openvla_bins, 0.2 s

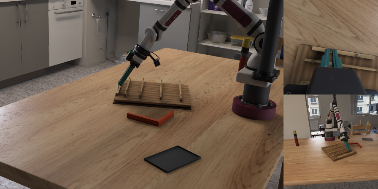R -86 -51 1685, -55 79 28, -1 -34 94, 6. Camera 567, 6 -94 -32

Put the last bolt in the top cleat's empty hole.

128 130 129 128 128 128 10
